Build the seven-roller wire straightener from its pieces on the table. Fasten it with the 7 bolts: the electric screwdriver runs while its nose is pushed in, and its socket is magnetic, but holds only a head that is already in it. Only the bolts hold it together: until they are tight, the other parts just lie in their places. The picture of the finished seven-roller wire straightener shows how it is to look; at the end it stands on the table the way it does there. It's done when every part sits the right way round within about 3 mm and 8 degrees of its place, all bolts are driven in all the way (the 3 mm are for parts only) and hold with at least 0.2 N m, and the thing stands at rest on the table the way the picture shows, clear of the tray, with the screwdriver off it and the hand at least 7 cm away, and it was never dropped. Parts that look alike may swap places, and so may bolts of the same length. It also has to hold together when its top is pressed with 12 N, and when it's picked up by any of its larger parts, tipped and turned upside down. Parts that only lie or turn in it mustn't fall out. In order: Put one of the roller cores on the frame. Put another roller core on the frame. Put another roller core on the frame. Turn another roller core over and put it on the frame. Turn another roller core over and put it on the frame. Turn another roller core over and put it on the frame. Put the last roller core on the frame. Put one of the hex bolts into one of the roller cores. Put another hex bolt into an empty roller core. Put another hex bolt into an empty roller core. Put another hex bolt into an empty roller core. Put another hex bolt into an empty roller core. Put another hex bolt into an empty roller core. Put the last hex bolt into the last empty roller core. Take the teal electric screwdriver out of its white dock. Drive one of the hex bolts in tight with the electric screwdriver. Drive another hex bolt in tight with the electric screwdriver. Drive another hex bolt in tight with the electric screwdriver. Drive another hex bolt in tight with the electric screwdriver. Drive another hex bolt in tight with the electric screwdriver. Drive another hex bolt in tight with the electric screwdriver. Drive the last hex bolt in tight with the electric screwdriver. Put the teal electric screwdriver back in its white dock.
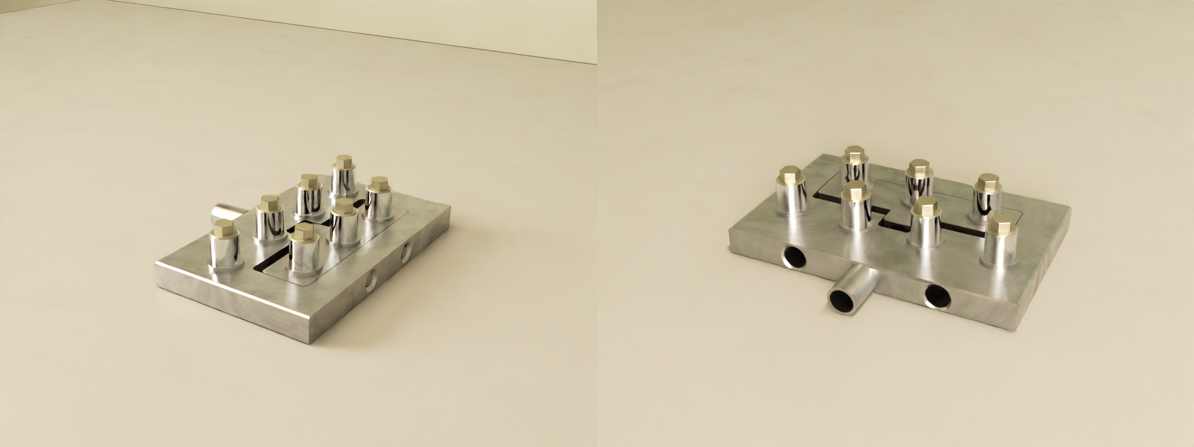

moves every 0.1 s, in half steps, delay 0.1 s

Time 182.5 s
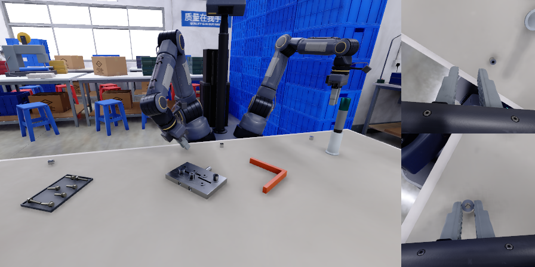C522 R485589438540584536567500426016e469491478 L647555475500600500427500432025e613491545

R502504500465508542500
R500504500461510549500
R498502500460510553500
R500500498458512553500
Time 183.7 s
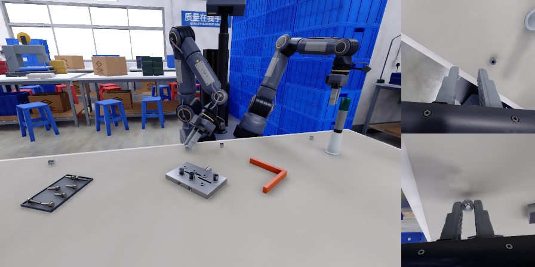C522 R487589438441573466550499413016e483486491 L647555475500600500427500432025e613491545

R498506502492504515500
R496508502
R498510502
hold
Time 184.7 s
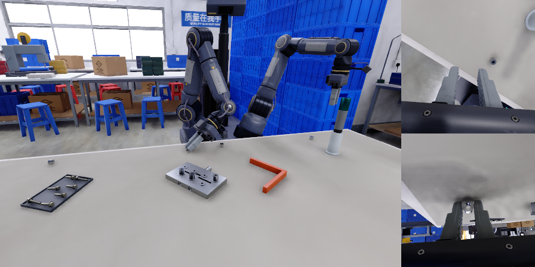C522 R487591439431562462547499412016e498488487 L647555475500600500427499432025e613491545

hold
hold
hold
hold
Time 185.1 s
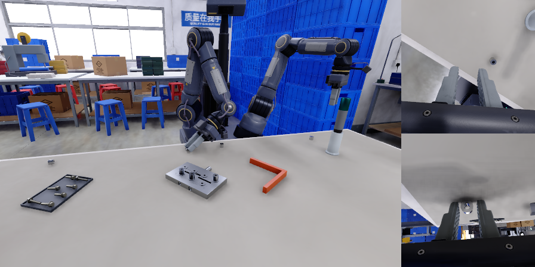C522 R487591438431561462547499412022e499488487 L647555475500600500427499432025e613491545

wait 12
R498498502
R498490502
R498480502500500498500
R498472500501500494500
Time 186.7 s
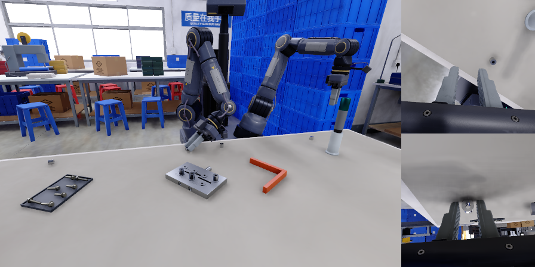C522 R487591439431562462547500412023e497487488 L647555475500600500427499432025e613491545

R498472500505500489508
R498480500510500481500
R496490500517500472500
R496500500521500459500
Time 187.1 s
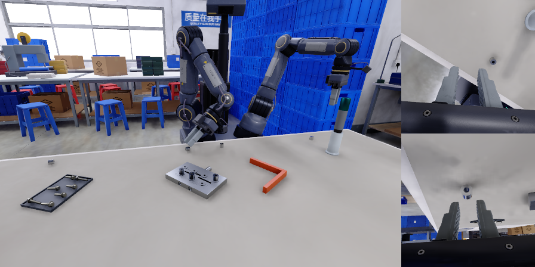C522 R487585439436568465547499412023e485486491 L647555475500600500427499432025e613491545

R498504500526500451500
R498506500530500446500
R498504502532500442500
R498502502532500442500
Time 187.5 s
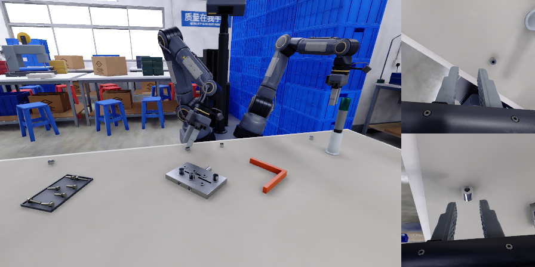C522 R486586438463591480547500412031e464487497 L647555475500600500427499432025e613491545

R500500502531500440500
R500498502531500440500
R500496502531500440500
R500494502531500440500
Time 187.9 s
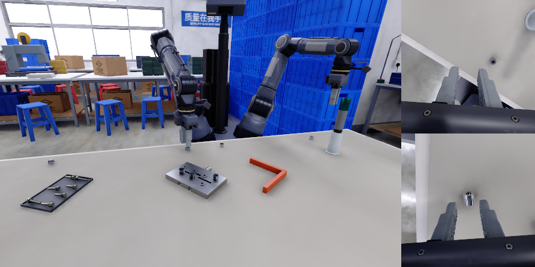C522 R485586439504600502546500411031e457489500 L647555475500600500427499432025e613491545

R502492500530500442500
R504490498524500449500
R504492500519498459500e539506433
R502494502513498470500
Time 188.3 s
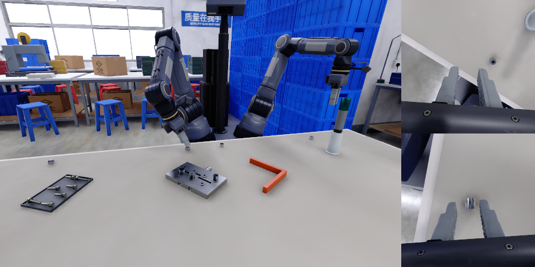C522 R485585438542588522546501411031e465488489 L647555475500600500427500432025e613491545

R500496502508500481500
hold
hold
hold
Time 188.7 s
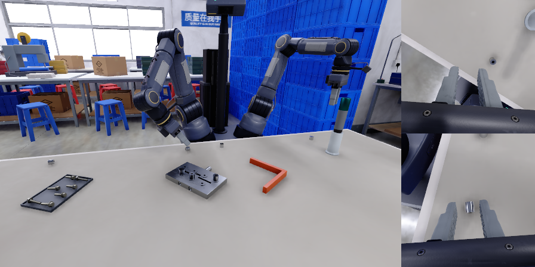C522 R485585438554579528546500411031e468490482 L647555475500600500427500432025e613491545

hold
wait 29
R500502500
R502510502
R504520502502500500500
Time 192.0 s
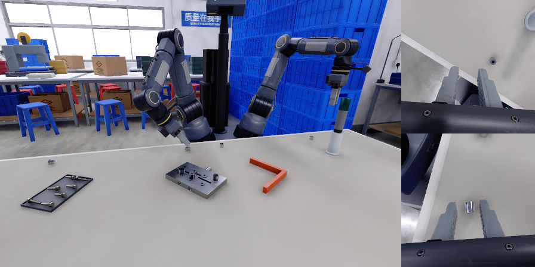C522 R485585438554579528547500411031e468490482 L647555475500600500427500432025e613491545

R502528502
R502528500
R500520500
R498510500
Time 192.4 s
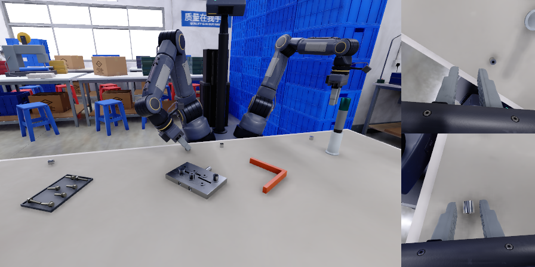C522 R486590438554579529547501412031e470491477 L647555475500600500427500432025e613491545

R498504502
hold
hold
R500498502500500500479
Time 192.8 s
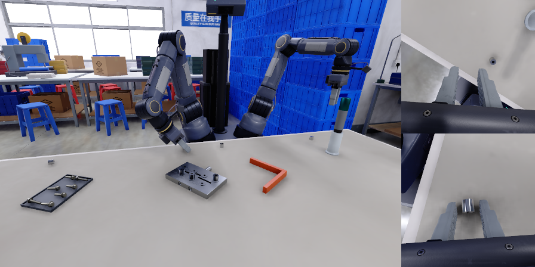C522 R486592438554579529547501412031e470492476 L647555475500600500427500432025e613491545

hold
hold
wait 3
R500500500498500500493
hold
